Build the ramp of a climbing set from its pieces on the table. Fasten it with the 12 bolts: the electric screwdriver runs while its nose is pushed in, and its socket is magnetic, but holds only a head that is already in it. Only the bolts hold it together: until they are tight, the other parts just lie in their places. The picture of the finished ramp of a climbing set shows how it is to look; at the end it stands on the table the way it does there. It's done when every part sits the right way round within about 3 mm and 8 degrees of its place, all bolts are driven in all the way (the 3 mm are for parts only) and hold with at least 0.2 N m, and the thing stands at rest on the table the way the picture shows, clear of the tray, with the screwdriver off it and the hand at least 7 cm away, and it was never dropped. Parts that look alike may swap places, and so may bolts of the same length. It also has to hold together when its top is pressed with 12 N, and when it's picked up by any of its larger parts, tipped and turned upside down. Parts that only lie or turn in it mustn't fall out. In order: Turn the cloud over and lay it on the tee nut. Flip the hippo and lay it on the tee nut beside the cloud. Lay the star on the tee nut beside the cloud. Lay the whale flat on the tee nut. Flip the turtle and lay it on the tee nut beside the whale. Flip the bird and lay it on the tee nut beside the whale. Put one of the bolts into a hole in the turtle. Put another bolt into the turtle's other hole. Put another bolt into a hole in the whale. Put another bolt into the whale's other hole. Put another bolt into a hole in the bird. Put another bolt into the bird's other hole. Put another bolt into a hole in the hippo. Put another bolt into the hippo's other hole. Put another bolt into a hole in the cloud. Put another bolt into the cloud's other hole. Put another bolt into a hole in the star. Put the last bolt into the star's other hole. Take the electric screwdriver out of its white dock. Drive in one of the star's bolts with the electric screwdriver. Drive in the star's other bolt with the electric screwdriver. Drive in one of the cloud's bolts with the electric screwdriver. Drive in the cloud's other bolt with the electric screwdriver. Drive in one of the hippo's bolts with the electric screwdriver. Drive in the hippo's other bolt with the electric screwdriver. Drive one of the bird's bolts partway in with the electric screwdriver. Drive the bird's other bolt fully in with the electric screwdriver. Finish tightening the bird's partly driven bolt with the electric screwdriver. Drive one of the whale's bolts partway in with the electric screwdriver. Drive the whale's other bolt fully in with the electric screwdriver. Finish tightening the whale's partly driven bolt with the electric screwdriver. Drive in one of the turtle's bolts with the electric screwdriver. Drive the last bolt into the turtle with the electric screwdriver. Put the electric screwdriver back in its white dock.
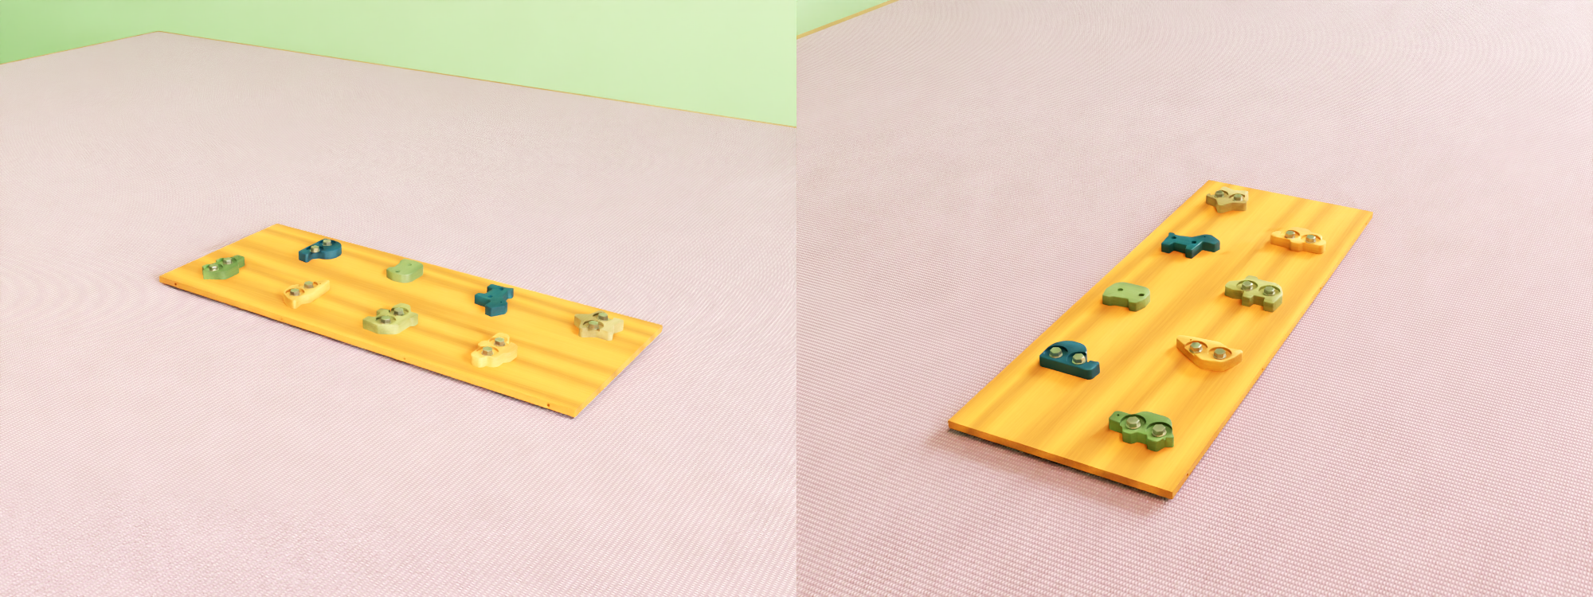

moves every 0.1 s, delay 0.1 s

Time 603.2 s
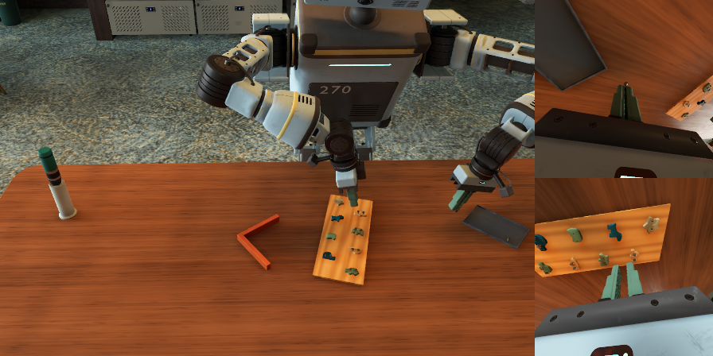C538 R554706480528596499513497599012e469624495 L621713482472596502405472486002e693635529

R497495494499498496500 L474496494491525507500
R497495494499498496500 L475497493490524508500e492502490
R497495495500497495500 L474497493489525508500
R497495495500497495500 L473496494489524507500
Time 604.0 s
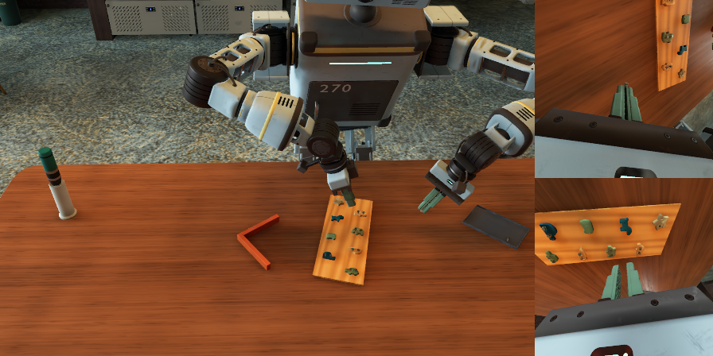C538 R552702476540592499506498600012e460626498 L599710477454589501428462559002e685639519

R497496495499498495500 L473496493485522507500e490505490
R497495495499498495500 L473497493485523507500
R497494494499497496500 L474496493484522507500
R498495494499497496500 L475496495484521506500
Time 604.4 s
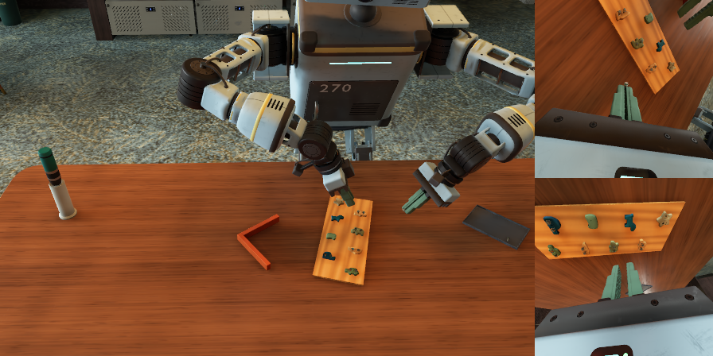C538 R550699473548588500502499600012e456629500 L586708474444583500461474588002e681642515

R499496495499498496500 L475496495484520506500
R499496496499498496500 L475497495485519506500
R504498497500499496500 L475497496487515505500
R511502498500499497500 L476498496491510503500
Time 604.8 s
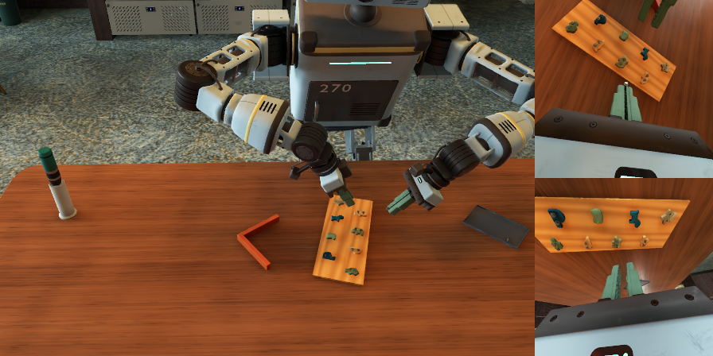C538 R550697471553585501499500600012e453631502 L575707472436577499491494599002e676647511

R517506500 L478499498495506502500
R519507501 L481500500e487499490
R515506501 L486500500
R509503501 L491499499
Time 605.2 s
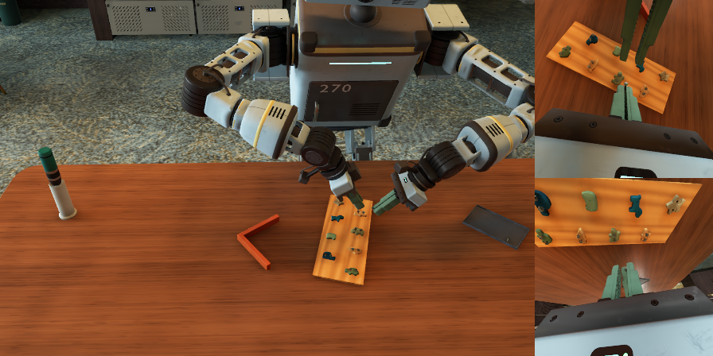C538 R556699471554584501498500600012e457633499 L567706472434575499498500600002e670648507

R504501501
R501501500 L499500500
hold
hold
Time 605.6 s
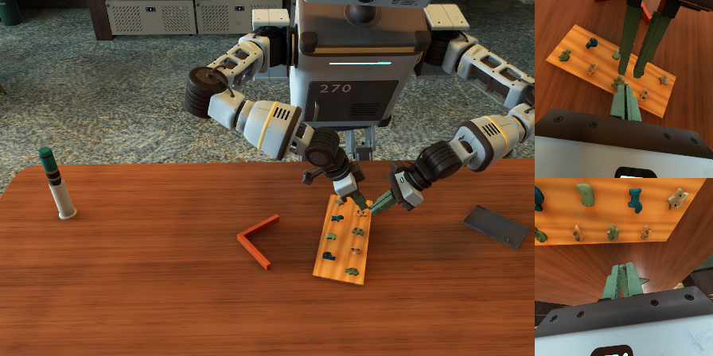C538 R559700471554584501498500600012e459633498 L564706471434575499498500600002e668648505

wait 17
R501501500
R502503500
R504506500501500499500
R505507501
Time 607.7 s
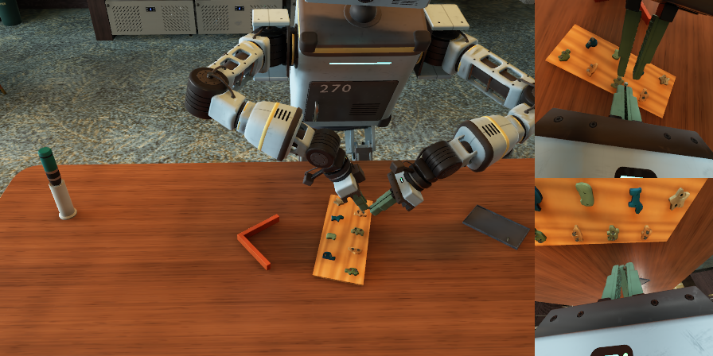C538 R559701471555584501498500600012e460633498 L564706471434575499498500600002e668648505

R505507501e505500498
R504505500
R502503500
hold
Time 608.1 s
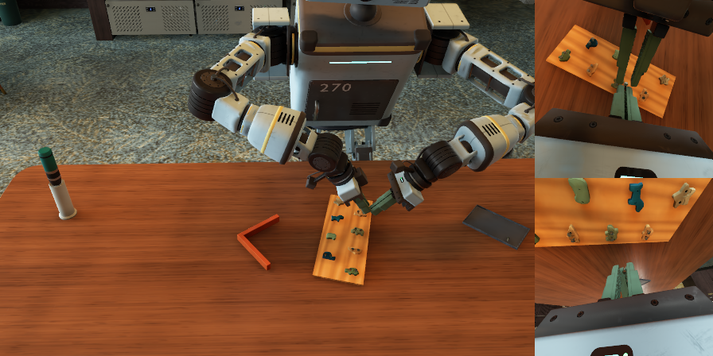C538 R561704471555583502498499600012e462634497 L564706471434575499498500600002e668647505

hold
hold
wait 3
R500500500500500500488
hold
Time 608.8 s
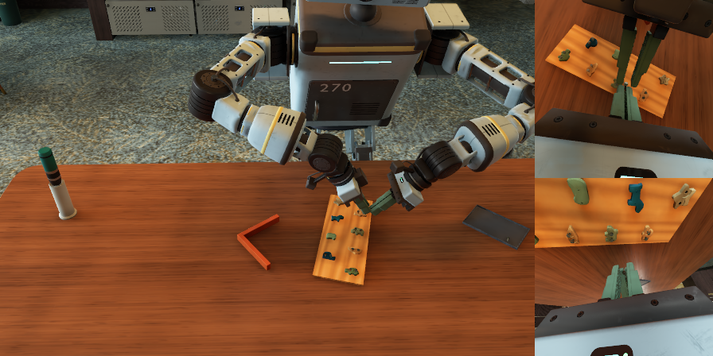C538 R561704472555583502498499600010e462635497 L564706471434575499498500600002e668648505

hold
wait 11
L500500500499500500514
L500500500499500500508
L500500500
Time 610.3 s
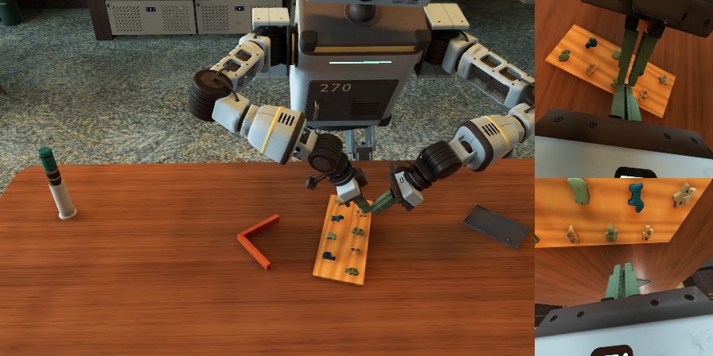C538 R561704472555583502498499600006e462635497 L564706471434575499498500600005e668648506

hold
hold
R499499499 L501500500
R497496500 L504500500
R494493500500501500500 L510500500
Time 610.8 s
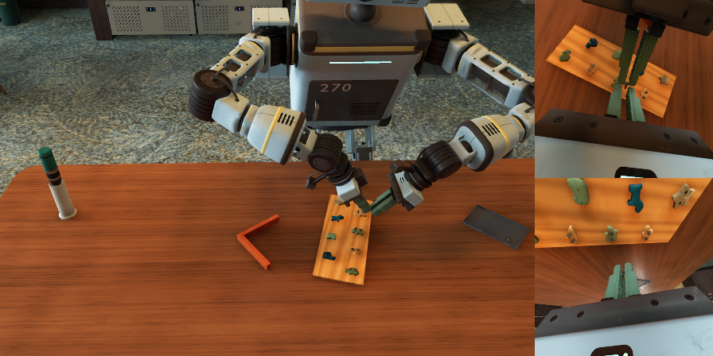C538 R561704471555583502498499600006e462635497 L565706471434575498498501600010e668647506

R491492504501502503500 L516500500499501499500
R487493510502503509500 L523501499496504498500
R485498519502505515500 L528501498493509496505
R483506527503508520500 L532502497489514494500
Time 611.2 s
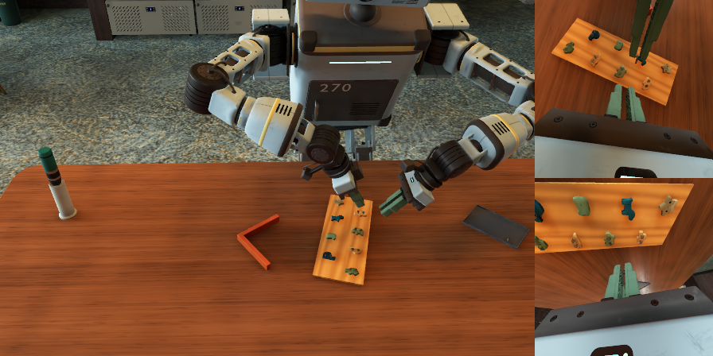C538 R556701475548588501502498600006e460630498 L573706471436577498503505600010e673647509

R482511531503510524500 L535501496486518492497
R483512533502510525500e533473492 L536501495485520491500
R484512530501509523500 L536501495485521491500
R486515523500508518500 L536502496485522491500
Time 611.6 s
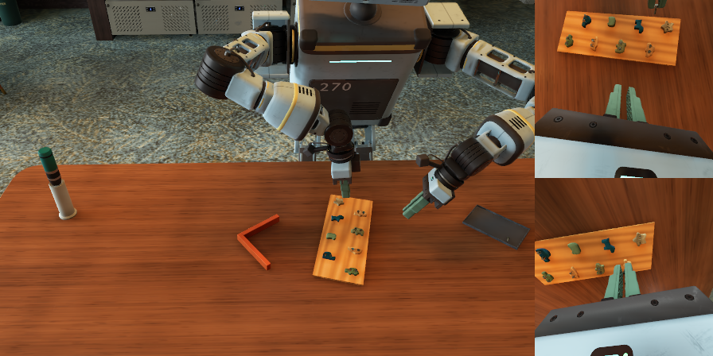C538 R550705487520598500515497599006e469619496 L586707469443582498527521594011e679645514

R490517516500505512500 L536504496486522490500
R495513508500502506500 L535502494487522490500
R498510503 L535502494488523490500
L535502495489523490500
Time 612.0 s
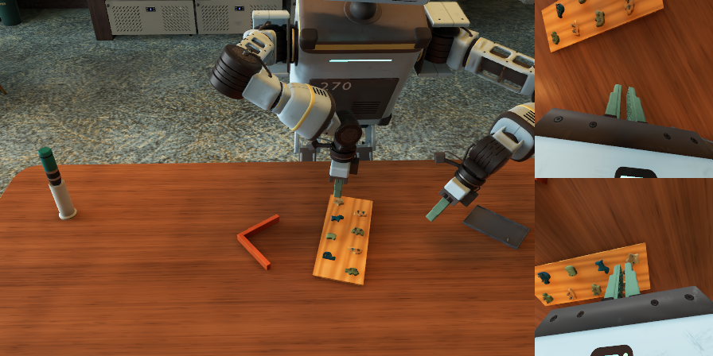C538 R545712494500600500524500597006e478617493 L604708467456590496563534570011e684643518

R500501500500500500500 L534502495489523490500
L535502496490524490500
L536501496491524490500
L536501495492524490500e507493507
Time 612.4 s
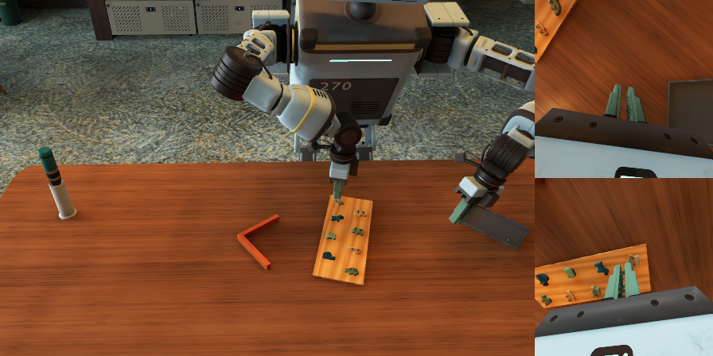C538 R545712494500600500524500597006e478618493 L619709464468595495587532537011e688641522

Re501498500 L536501495492525490500
L535502495493525490500
R501499499 L534501494494525490500
L535504496495525489500
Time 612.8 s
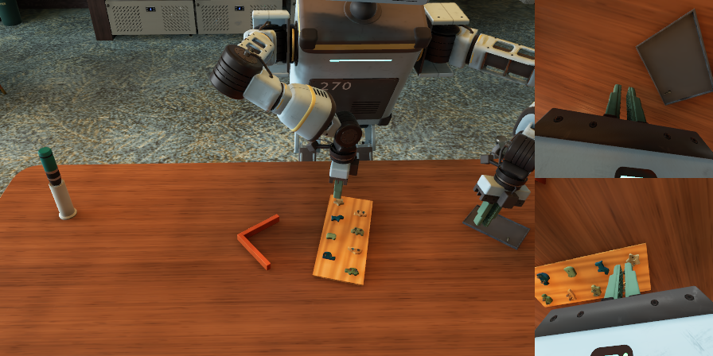C538 R545712494500600500524500597006e479618493 L635709462480598493598520499011e690638526

L535502495496525490500
L533504497497524490500
L528508497497520491500
L520514497498514494500e501498499
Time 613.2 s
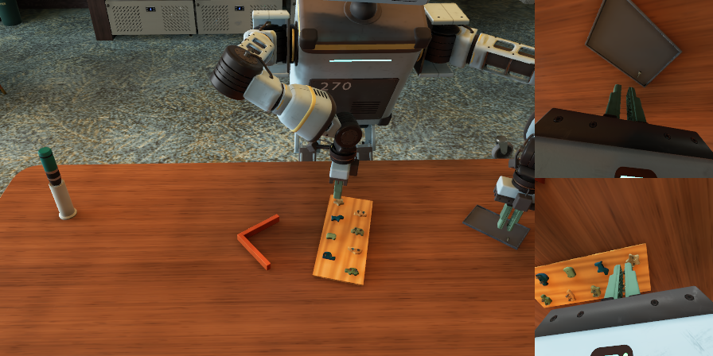C538 R545712494500600500524500597006e479618493 L648710460491599493594506466011e692638528

Re500500500 L512517498499508496500e498492495
L504514499
L500508499
L500508502501500500500
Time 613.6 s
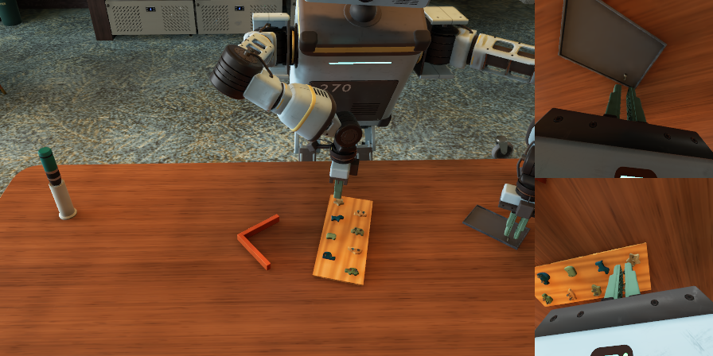C538 R545712494500600500524500597006e479617493 L654717459496600492588500453011e692636527

hold
hold
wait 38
R501501502 L501501502500500497500
R502503505 L502502504499499493500
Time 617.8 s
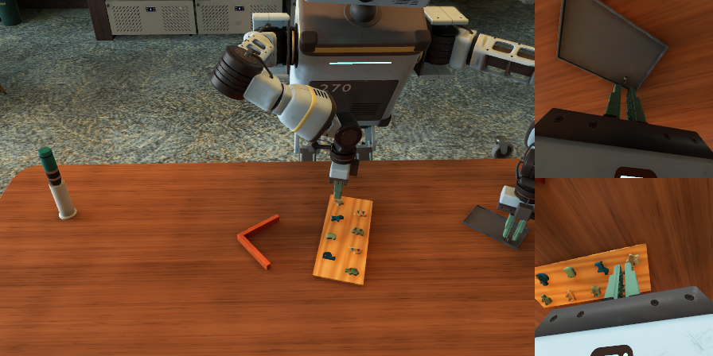C538 R545712494500600500524500597006e479618493 L654718459496600492588500453011e692637527

R504507507 L504504508499499488500
R505510509 L506506511499498484500
R504511507 L505507508498499487500e495496493
R503510504 L502507504499499492500
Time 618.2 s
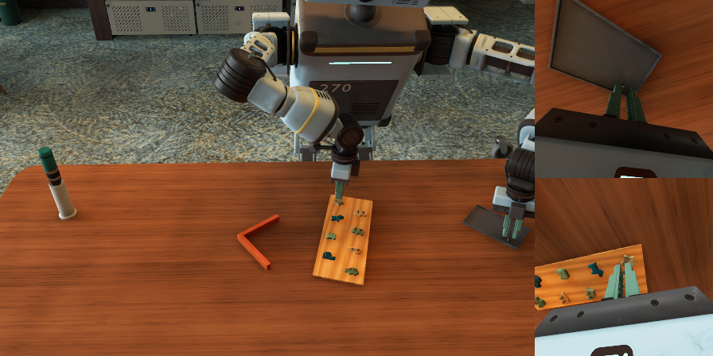C538 R547715497500600500524500597006e481620492 L655720463513599491588484455011e691637526

R502507502 L501505502
R501505501 L500504501500500499500
R500503500 L500503500
R500502500
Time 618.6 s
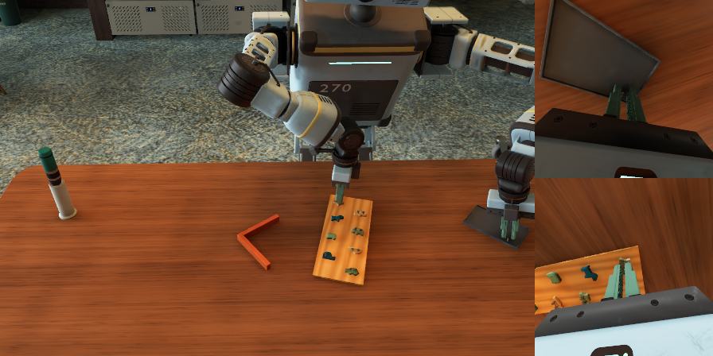C538 R548718498500600500524500597006e483622491 L656722464520597490587477456011e689636524

R500501500 L500501500
R500502500
hold
hold
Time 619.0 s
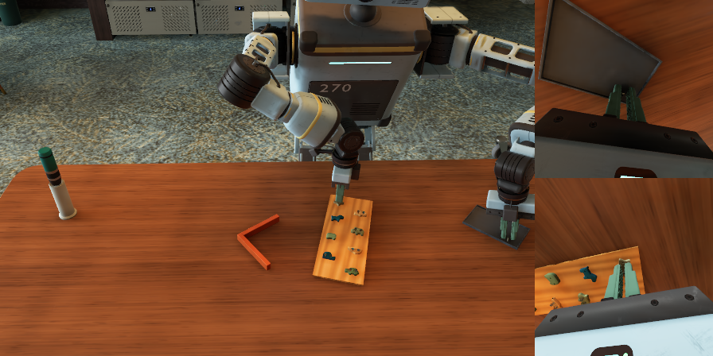C538 R548719498500600500524500597006e483623491 L656722464520597489587477456011e689636524

hold
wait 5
R500501500
R500502500
R500503500
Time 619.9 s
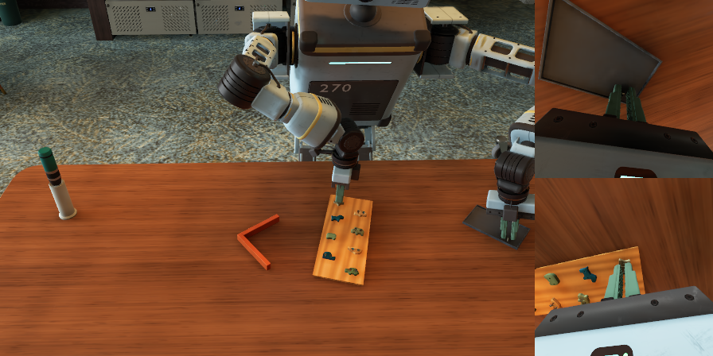C538 R548719498500600500524500597006e483623491 L656722464520597489587477456011e689636524

hold
hold
hold
hold
hold
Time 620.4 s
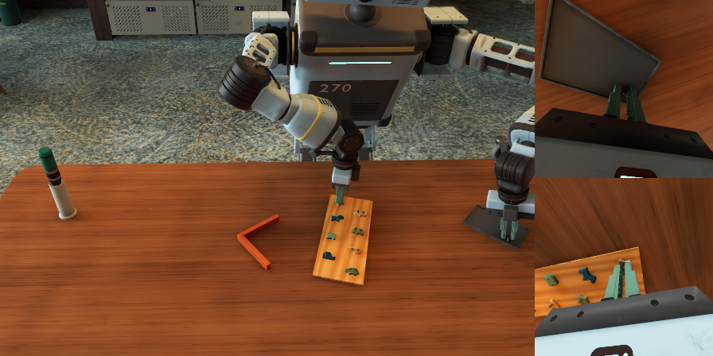C538 R548720498500600500524500597006e483623491 L656722464520597489587477456011e689636524

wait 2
R500500499500500500514 L500500500500500500497
R500500499500500500506
R500500500 L500501500500500500497
hold
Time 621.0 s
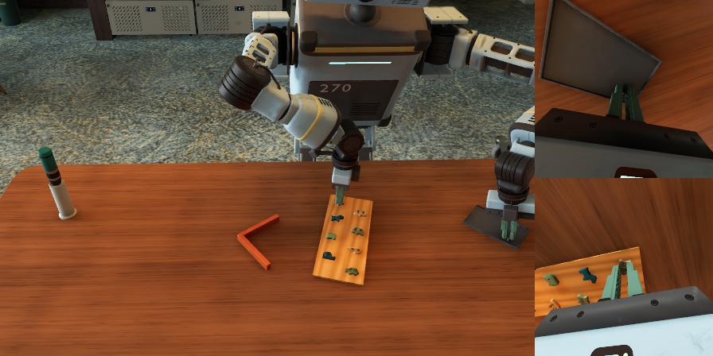C538 R548720498500600500524500597012e483623491 L656722464520597489587477456006e689636524

hold
hold
hold
hold
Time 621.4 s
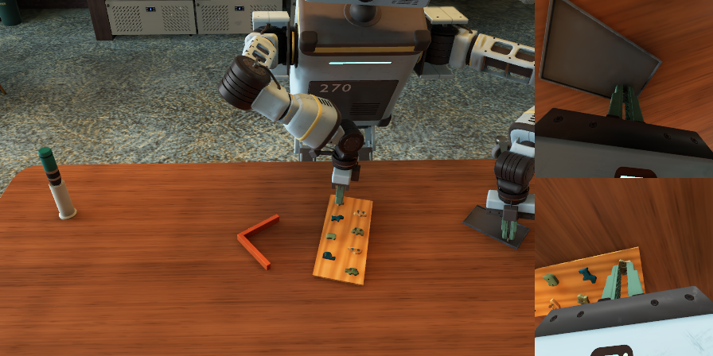C538 R548720498500600500524500597012e483623491 L656722464520597489587477456006e689636524

R500499500
R500497500
R500495500
R500495500
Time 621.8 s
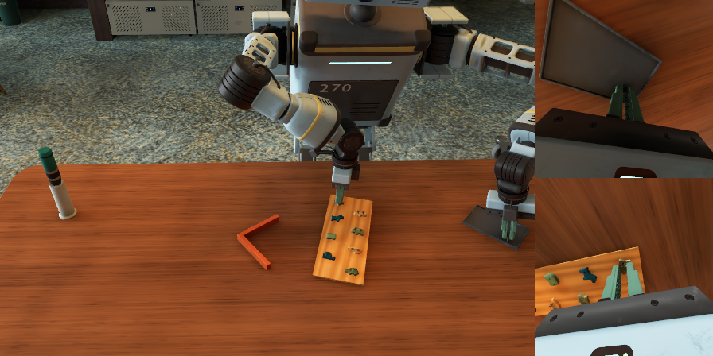C538 R548719498500600500524500597012e483623491 L656722464520597489587477456006e689636524

R500496500
hold
hold
hold
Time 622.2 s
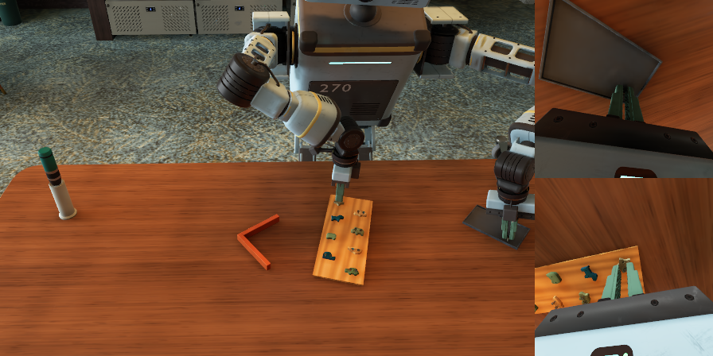C538 R548718498500600500524500597012e482622491 L656722464520597489587477456006e689636524

hold
hold
hold
hold
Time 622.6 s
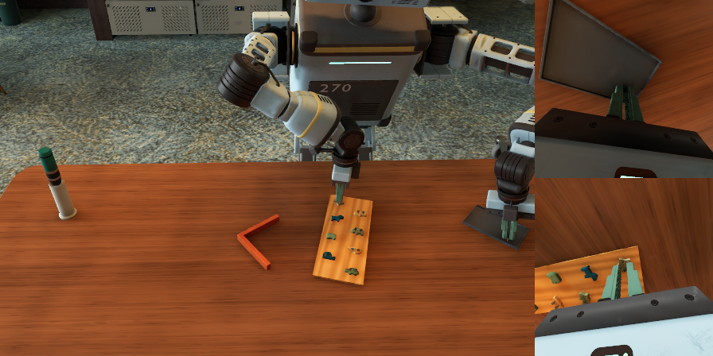C538 R548718498500600500524500597012e482622491 L656722464520597489587477456006e689636524

hold
hold
hold
hold
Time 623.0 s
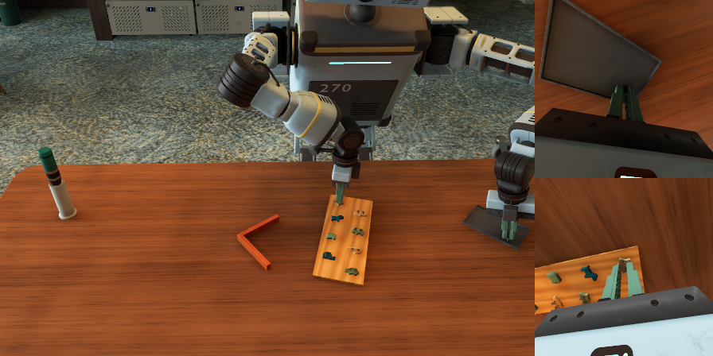C538 R548718498500600500524500597012e483622491 L656722464520597489587477456006e689636524

hold
R500499500
R500489499 L500499500
R500478499 L501498500
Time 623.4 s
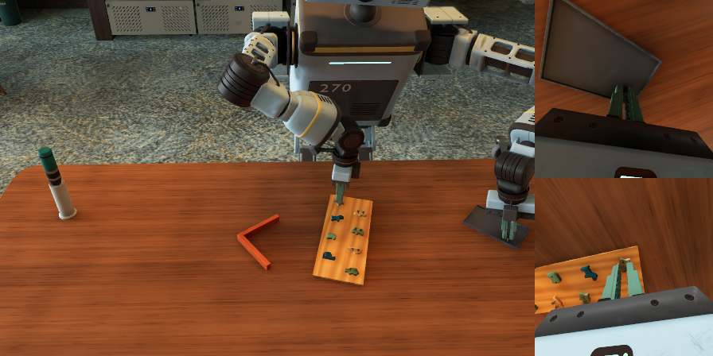C538 R548717498500600500524500597012e483622491 L656722464520597489587477456006e689636524

R500481499e498485503 L502497501501500503500
L503497503503500505500e505500507
L505499505504500508500
L507503509506500511500
